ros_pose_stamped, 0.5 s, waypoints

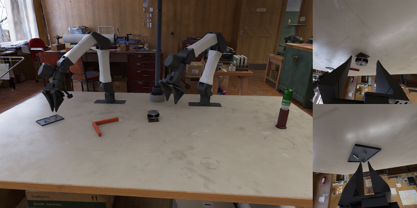R 334 -517 48, 65 -3 -76, 4 100 -1, 17. L 236 97 83, 36 -39 -85, 76 65 2, 68. Camera 1361 104 476, -94 -8 -35, -8 100 0
right_pose: {position: {x: 0.3342, y: -0.5169, z: 0.0482}, orientation: {x: 0.016, y: 0.937, z: -0.011, w: 0.348}}
right_gripper: {position: 0.0173}
left_pose: {position: {x: 0.2363, y: 0.0969, z: 0.0825}, orientation: {x: 0.405, y: 0.872, z: -0.106, w: 0.253}}
left_gripper: {position: 0.0679}

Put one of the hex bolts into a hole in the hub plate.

right_pose: {position: {x: 0.3396, y: -0.5138, z: 0.0286}, orientation: {x: 0.016, y: 0.939, z: -0.003, w: 0.343}}
left_pose: {position: {x: 0.2363, y: 0.0969, z: 0.0825}, orientation: {x: 0.404, y: 0.872, z: -0.107, w: 0.254}}
left_gripper: {position: 0.0685}
